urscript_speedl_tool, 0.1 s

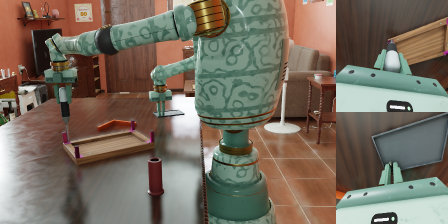R -49 467 1735, 0 100 -1, 96 0 28, 9. L -412 287 1306, 0 100 3, 100 0 -7, 32. Base. Camera 483, -1 26 97, 100 3 0

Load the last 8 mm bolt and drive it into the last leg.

speedl(in_tool([0.000, 0.000, 0.000, 0.00, 0.00, 0.00]), a=5) # right
rq_move(233) # right
speedl(in_tool([0.000, 0.000, 0.000, 0.00, 0.00, 0.00]), a=5) # left
rq_move(203) # left
set_base([0.000, 0.000, 0.00])
